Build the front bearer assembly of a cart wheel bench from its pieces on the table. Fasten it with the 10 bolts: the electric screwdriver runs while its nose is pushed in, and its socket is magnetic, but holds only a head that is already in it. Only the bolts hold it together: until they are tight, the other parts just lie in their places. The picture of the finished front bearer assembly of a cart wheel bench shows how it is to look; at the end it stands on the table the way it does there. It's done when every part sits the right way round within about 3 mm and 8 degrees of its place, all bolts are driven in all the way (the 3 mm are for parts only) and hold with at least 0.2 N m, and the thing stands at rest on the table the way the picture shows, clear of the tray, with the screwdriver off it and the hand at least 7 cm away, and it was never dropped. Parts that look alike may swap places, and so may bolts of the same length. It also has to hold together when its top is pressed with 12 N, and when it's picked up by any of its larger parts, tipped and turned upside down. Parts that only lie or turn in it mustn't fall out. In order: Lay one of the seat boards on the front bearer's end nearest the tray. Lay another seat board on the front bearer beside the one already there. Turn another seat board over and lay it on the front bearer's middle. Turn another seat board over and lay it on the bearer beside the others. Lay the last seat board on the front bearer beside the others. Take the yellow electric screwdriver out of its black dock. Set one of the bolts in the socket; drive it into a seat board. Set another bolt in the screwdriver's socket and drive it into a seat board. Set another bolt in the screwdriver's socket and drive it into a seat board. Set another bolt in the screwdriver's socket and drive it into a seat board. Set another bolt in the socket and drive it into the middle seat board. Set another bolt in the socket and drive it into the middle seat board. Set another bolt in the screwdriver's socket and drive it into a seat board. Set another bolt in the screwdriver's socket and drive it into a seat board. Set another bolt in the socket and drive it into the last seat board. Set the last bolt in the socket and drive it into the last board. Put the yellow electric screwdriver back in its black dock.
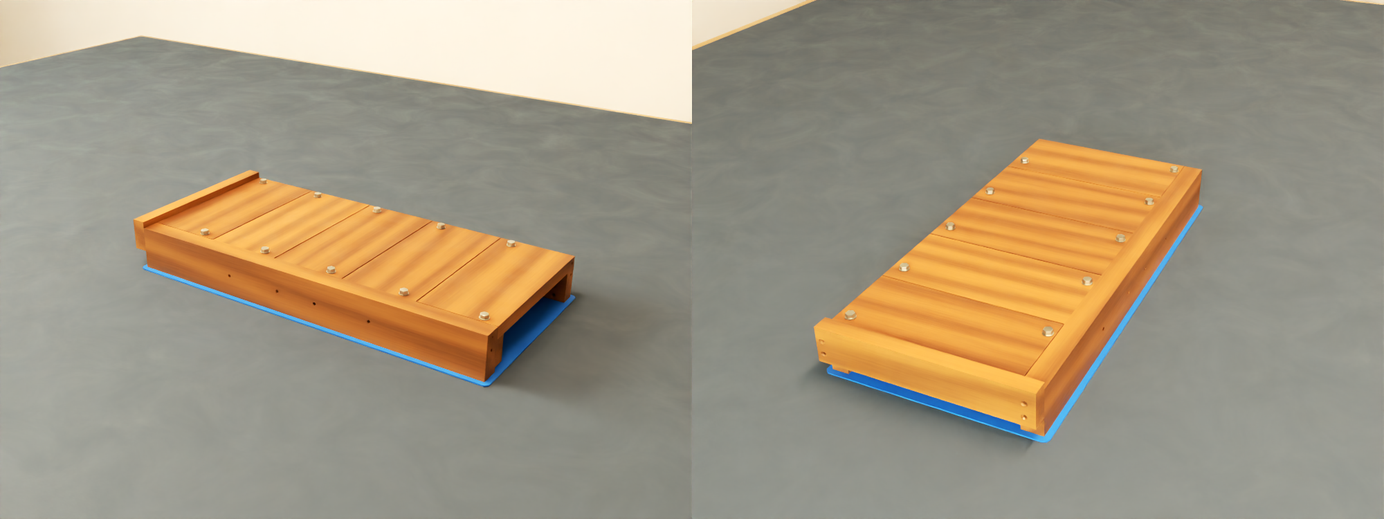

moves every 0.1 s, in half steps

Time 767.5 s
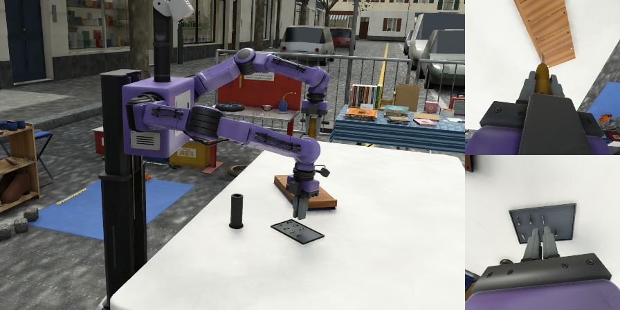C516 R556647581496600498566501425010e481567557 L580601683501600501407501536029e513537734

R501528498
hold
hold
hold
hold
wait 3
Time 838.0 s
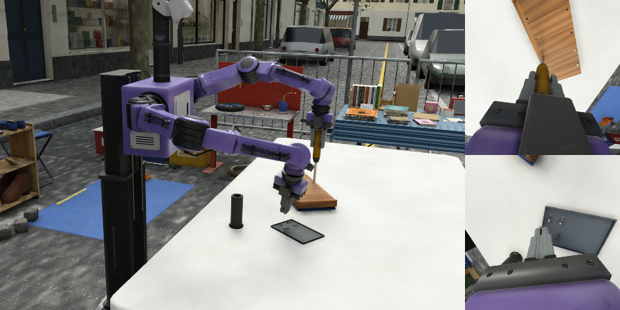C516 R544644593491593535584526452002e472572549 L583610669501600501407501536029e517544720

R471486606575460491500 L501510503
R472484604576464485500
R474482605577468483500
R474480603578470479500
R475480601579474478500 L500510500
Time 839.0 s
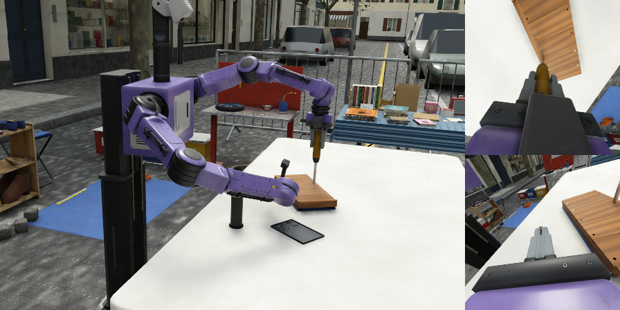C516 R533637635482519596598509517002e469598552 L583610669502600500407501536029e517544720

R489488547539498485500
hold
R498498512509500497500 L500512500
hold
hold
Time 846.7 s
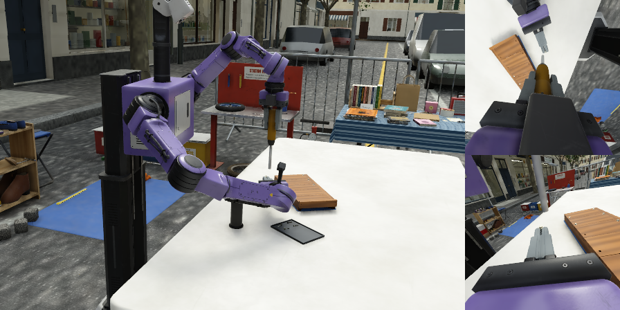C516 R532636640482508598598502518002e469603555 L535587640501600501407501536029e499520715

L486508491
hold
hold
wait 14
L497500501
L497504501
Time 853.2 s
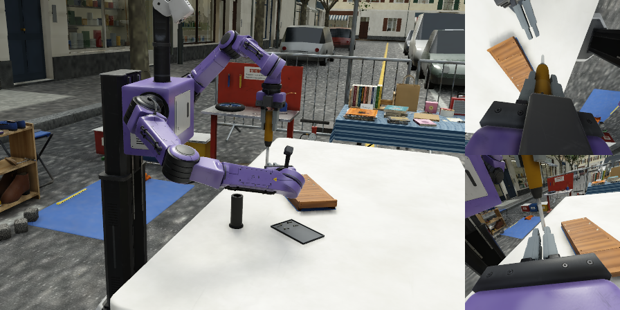C516 R535616622483508598599501517010e465594548 L533588639501600501407501536029e498519715

R498464499
hold
R500494500
hold
hold
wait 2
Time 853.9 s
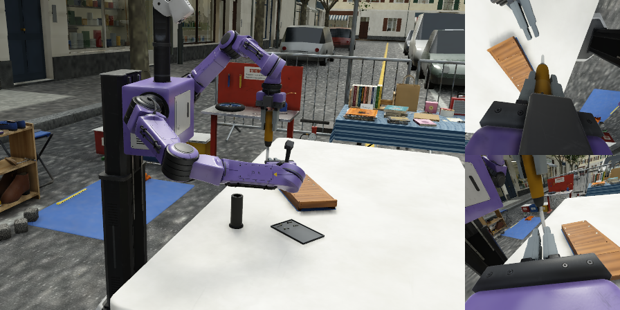C516 R535612622483508598598501517010e465592547 L533588639501600501407501536029e498519715

R498500499 L499498497 B500500495
R493500489500502500500 L496498488500504500500 B500500482
R485500470500508500500 L489498469500508500500 B500500464
R473500447500514500500 L481498448500512500500e504516461 B500500449
R466498436500516500500 L474498439500514500500 B500500439
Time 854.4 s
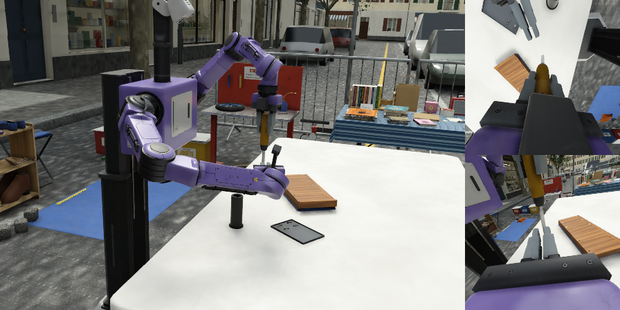C516 R526612604499508600600501501010e449592541 L526588622501600501414500551029e502520704

R466498444500514500500 L473498447500514500500 B500500437
R475498468 L481496468 B500500442
R493500496500502500500 L495498496 B500500455
R517500520500494500500 L512498521498496499500 B500500472
R537500542500488500500 L531498542498488499500 B500500489
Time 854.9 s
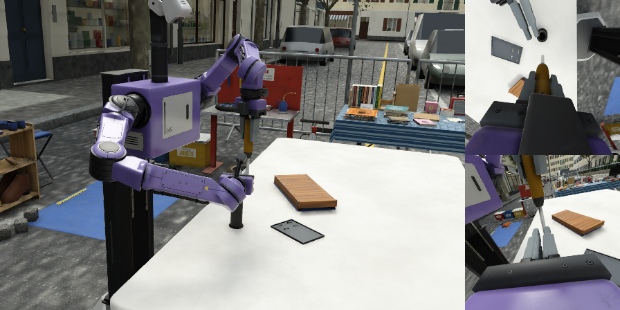C516 R510612584519507598598501481010e418590537 L514588601502600500426501567029e506522684

R546500551500484500500 L538498552500484500500
R543498550499486502500 L536498552500486500500
R528498537500490500500 L522496537500490500500
R515498520500494500500 L510498520
hold
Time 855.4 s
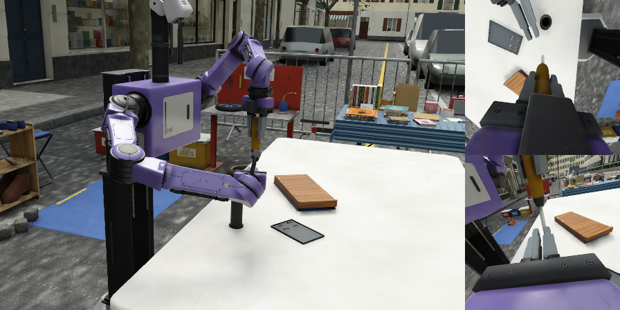C516 R517612592510507599599502490010e429592540 L520588610501600500421501561029e508519691

hold
hold
hold
hold
hold
hold
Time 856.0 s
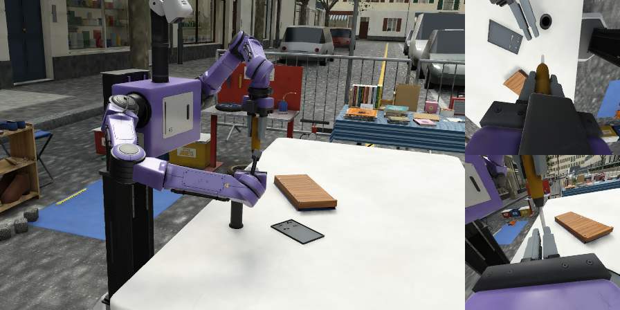C516 R518612592510507599599502490010e429592540 L520588610502600500421501561029e508519692

hold
hold
hold
hold
hold
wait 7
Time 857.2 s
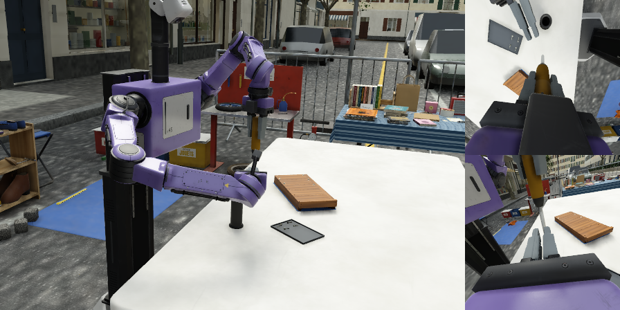C516 R518612592510507599599502490010e429592540 L520588610501600500421501561029e508519692

hold
hold
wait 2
R504502501497502509500 L506500508
R508506501495504522500 L517502520
R516512503491508546500 L535506541
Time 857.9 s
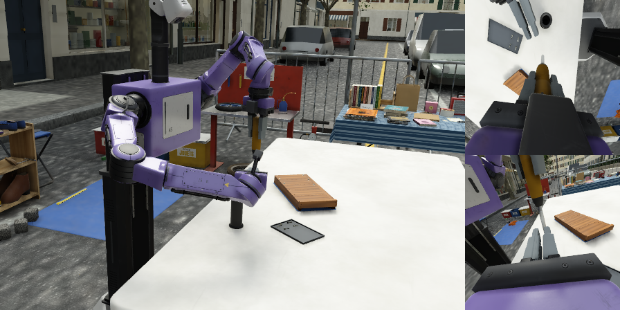C516 R518613592511509599599506489010e430592540 L521588611502600500421501561029e508519693

R526518504486514567500 L553508562
R534522505482522587500 L569512579
R539528504480528599500 L579512591
R539530502480536605500 L582514596e532512582
R540530500481542608500 L583514601
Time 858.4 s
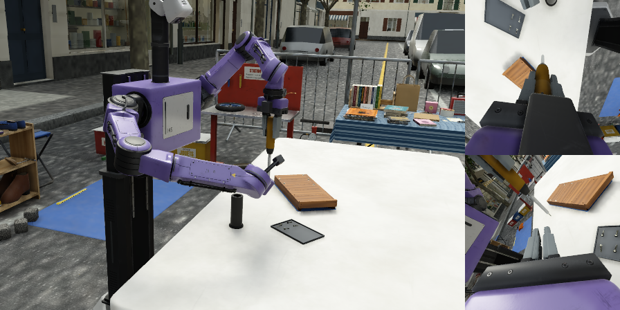C516 R525618593514529595575560471010e434586540 L535591627502600500421501561029e514519707

R540530500482548606500 L580516602
R540530499483554602500 L579514604
R540530500483560597500 L574518596
R539530498483564596500 L569522586e519526563
R538530500485570592500 L554530566
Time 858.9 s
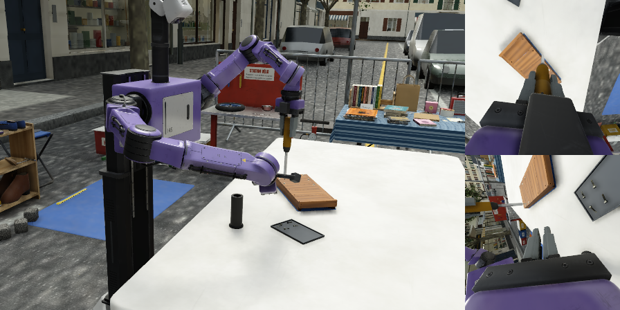C516 R533624593519553582499584446010e441578541 L552595648501600500421501561029e519524723

R539530498485574590500 L539534549
R540530499487580584500 L520534528
R539528498486584580500 L508526513
R537526497488588576500 L501516504
R537524497487592572500
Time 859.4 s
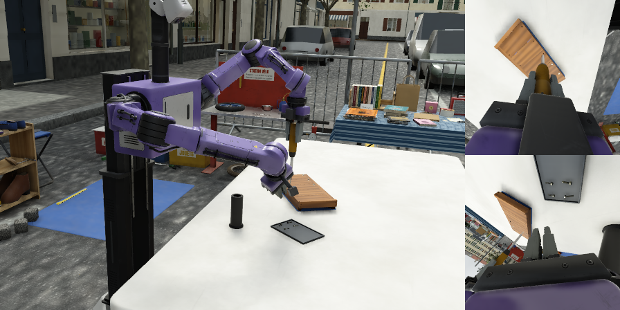C516 R542630592523574563425554463010e449568546 L557601654501600500421501561029e521527728

R537524497487596565500
R537526495486600561500 L500498500
R537526495488602555500
R537524495488606549500
R540524494488608542500
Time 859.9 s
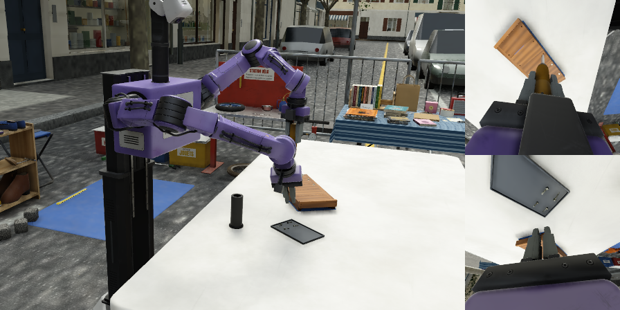C516 R550636592524589538405514527010e460559556 L557602654501600500421501561029e521527728

R537526495488608538500
R535528497488600530500
R529534495489588522500
R521540494491566514500
R512546496495542509500
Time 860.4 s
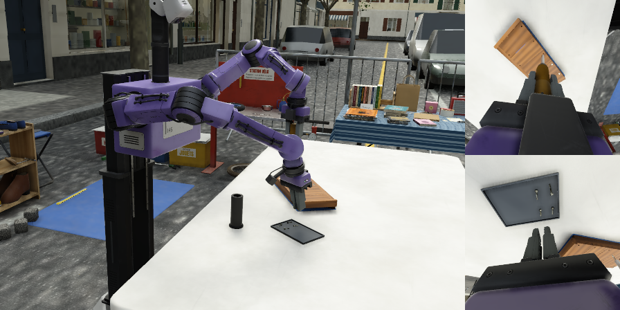C516 R557642591522596514443501582010e470557569 L557602654501600500421501561029e521527728

R505542497497522503500
R502534501
R499522502
hold
R500502500500500500500
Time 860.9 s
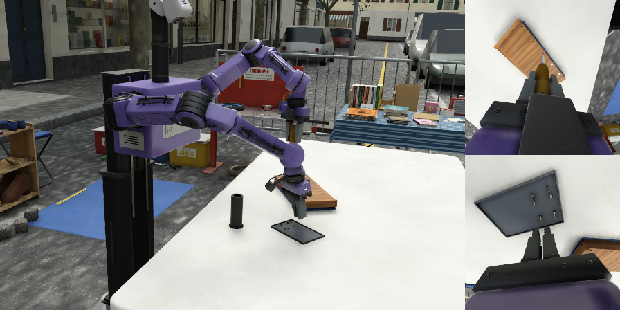C516 R558649590522597510451502587010e472560571 L557602654501600500421501561029e521527728

hold
hold
hold
hold
hold
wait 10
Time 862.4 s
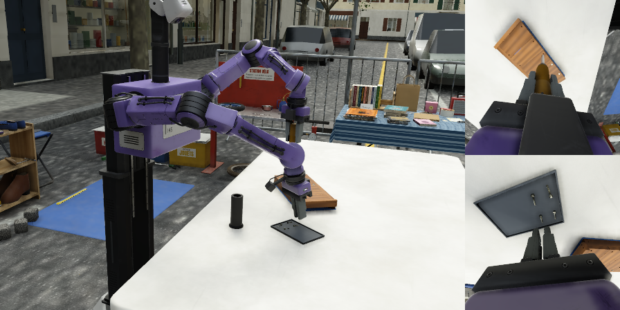C516 R558649590522597510451502587010e472560571 L557602654501600500421501561029e521527728

hold
hold
hold
hold
hold
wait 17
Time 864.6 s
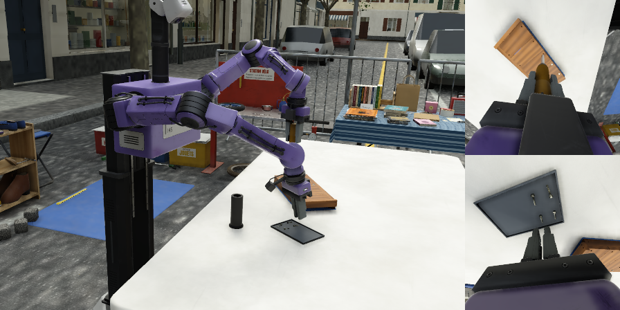C516 R558649590522597510451502587010e472560571 L557602654501600500421501561029e521527728

hold
hold
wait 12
R500502500 L500500500
R498506499 L499502502
R498510499500498500500 L499506504
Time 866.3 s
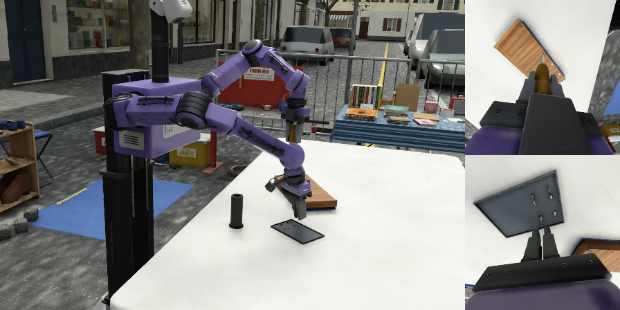C516 R558650590522597510451502587010e472560571 L557602654501600500421501561029e521527728

R496518499 L497512503
R496522499500498500500 L497516503
R494526498500498500500 L497516501
R494522498 L499514502
R496520499500498500500 L500510500
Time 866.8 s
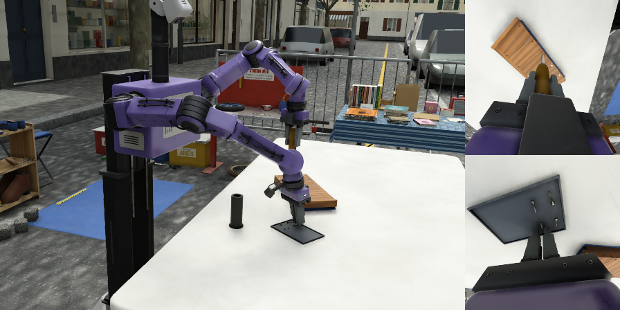C516 R557654590522597511450502586010e472563571 L557606655501600500421501561029e522528728

R498514499500498500497 L500508500
R500510500 L499506502
L499506502
L499504502
L499504502
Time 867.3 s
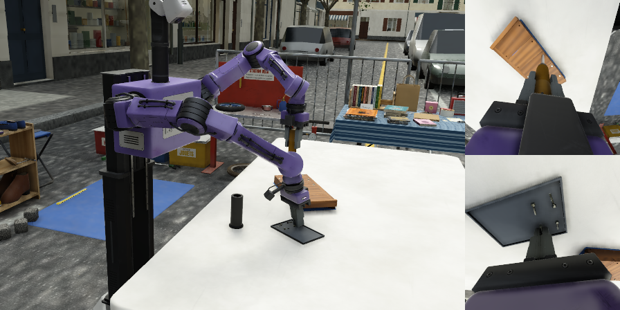C516 R557656590522597511449502586003e473564571 L557607655501600500421501561029e522529728

R498500499
R496500499
R492500498499500502500
R491502497496500505500 L498498499
R491504497492500510500
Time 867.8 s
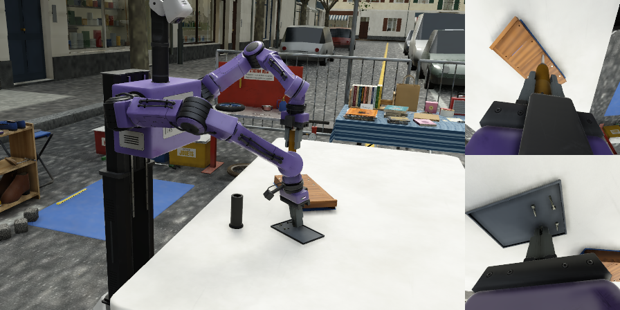C516 R556656590520597510449502586003e472564571 L557608655501600500421501561029e522529728

R493504496491500516500
R497506497487500521500
R499504497486500523500
R500504500489500520500
R499502502492500512500
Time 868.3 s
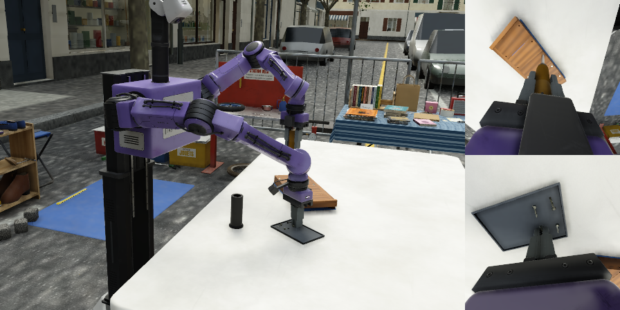C516 R556657589506600502449502586003e477567579 L557608655501600500421501561029e522529728

R499502502496500507500
hold
hold
hold
R500500500500500500495
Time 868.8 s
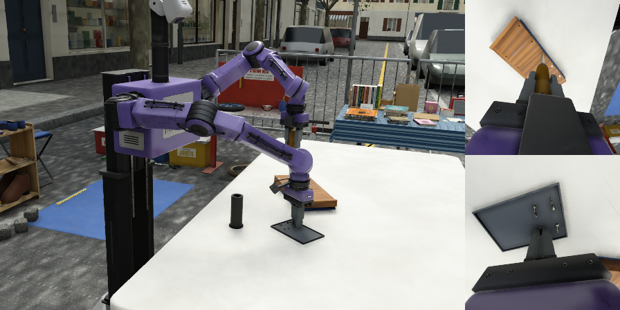C516 R556657589504600500449502586003e478568582 L557608655501600500421501561029e522529728

hold
hold
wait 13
R500498500
R500492500 L500500500
R499480502 L500504500
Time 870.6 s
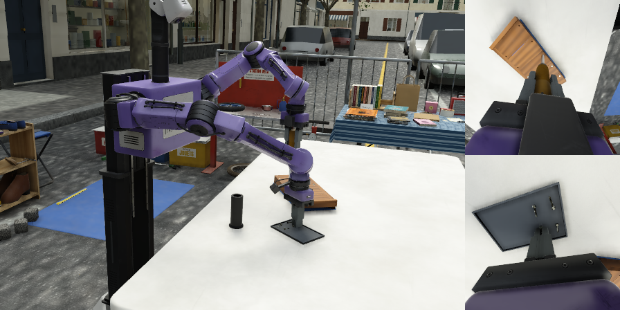C516 R556656589504600500449502586002e478568582 L557608655501600500421501561029e522529728

R499464502 L500508500
R499454504503494499500 L500510500
R498450506506482496500 L498512499
R494456511511464493500e483462474 L497512501
R493468515517444487500 L499516502
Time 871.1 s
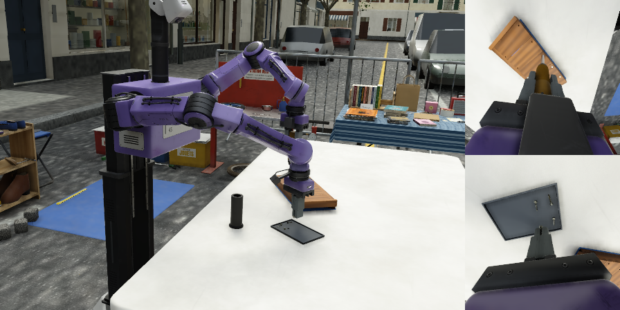C516 R556648590506600503441501581002e476562579 L557609655502600500421501561029e523529727

R493480521523424480500
R493488523525410475500 L502514501
R492492525527404469500 L500510500
R491494527525402462500 Le504510501
R492494525523402455500 L499510502
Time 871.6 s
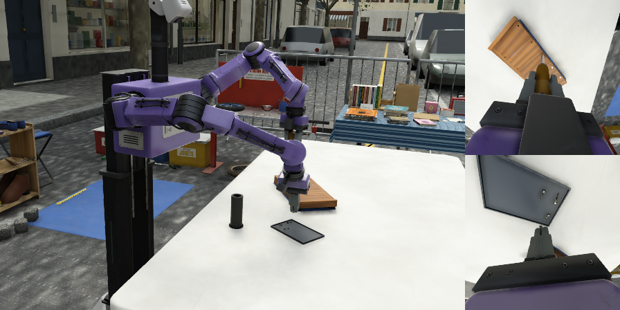C516 R553645595514595527405505530002e470562567 L557610655502600500421501561029e523530728

R492494525521404450500
R492492525520406446500
R490492524518410439500
R491492522517412434500 L499510502
R493490523515416429500
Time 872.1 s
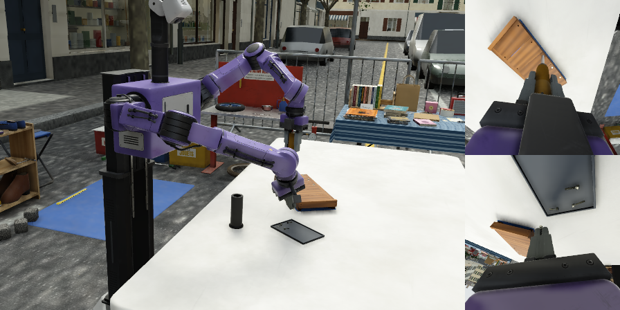C516 R551643601522582553416544467002e462572556 L556610655502600500421501561029e523531728

R493490523514420425500 L499510502
R493490523512424420500
R491490520510428417500
R489488522508434412500
R489488522507438410500 L500512500
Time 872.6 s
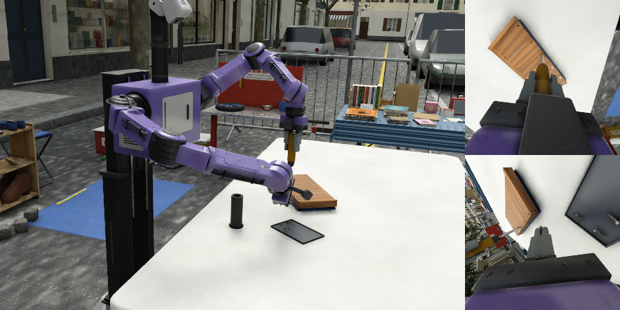C516 R549641606528562574482579441002e455585551 L556610655502600500421502561029e523531728

R491488522508444406500
R491488522507448403500
R491488520506454399500
R489488520505460396500
R489488520503466394500
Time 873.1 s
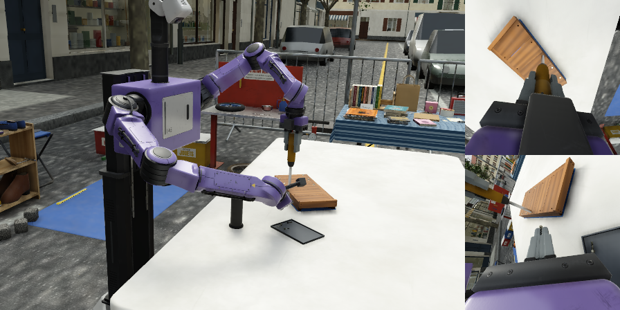C516 R547639610532536588559565452002e448598551 L556611655502600500421501561029e523531728

R489486520503470396500
R492488518503478402500
R493490515503484413500 L502510501
R494494511504490432500
R495496509501492452500
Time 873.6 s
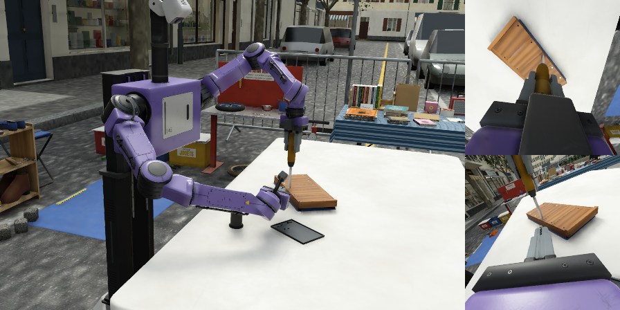C516 R544636614533512594593512466002e445610556 L556611655502600500421501561029e524531728

R497498503500496475500
R499500504 L499510502
hold
L499512502
hold
